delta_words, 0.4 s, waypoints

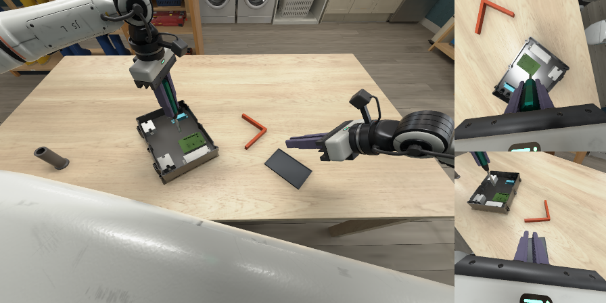R 194 411 297, -47 74 48, 80 13 59, 11. L -172 375 401, 1 100 0, -23 0 -97, 29. Base. Camera 569, 0 84 54, 100 0 0

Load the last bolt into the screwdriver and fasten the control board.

R right 64 up 20 near 56 tipnear 14 cw 4 tipright 9 L left 17 down 10 near 6 cw 1 close 29 B501500500
